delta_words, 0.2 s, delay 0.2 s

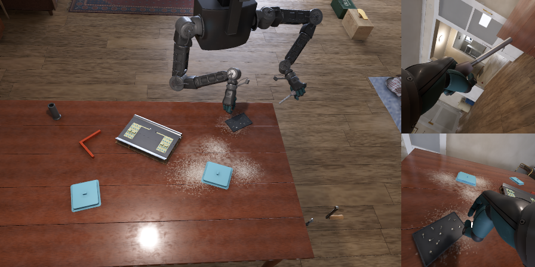R 295 1324 1157, 24 96 -13, -46 0 -89, 3, tips 17 34 106, 18 61 108, 6 44 74, -10 40 66. L 727 1298 1271, 55 73 -41, -7 53 85, 0, tips 36 -62 103, 20 -34 72, 6 -34 71, -9 -30 65. Base. Camera 1419, 6 80 59, 100 -8 0

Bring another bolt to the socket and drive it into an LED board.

R near 1 tipaway 0 close 1t500501500i499500500m500499500r500501500 L up 1 near 1 tipaway 0t499498499i503490484m500489484r499487489 B501500508
